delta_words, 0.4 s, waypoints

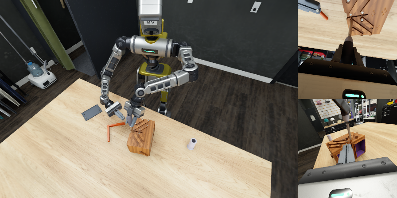R -206 831 506, 71 8 -70, -70 0 -71, 2. L -134 733 411, -33 83 -45, 81 0 -58, 29. Base. Camera 1000, -3 78 62, 100 3 0

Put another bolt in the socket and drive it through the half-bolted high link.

R down 1 tipaway 0 close 2 L down 8 near 1 tipaway 0 close 10 B500500500
